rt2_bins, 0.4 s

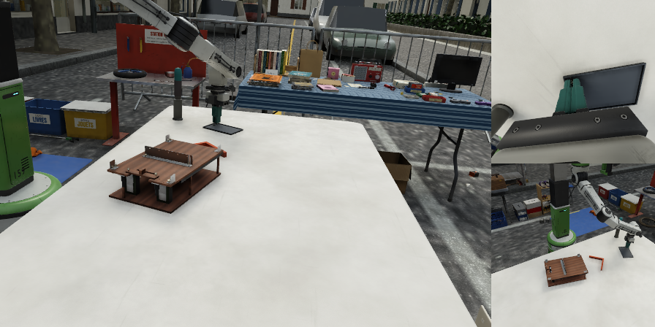R 727 323 786, 0 0 -100, 91 -41 0, 4. Base. Camera 1058 -1394 1266, -10 93 -36, 99 13 7

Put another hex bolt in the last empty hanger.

0 128 128 125 128 128 128 236 128 128 128
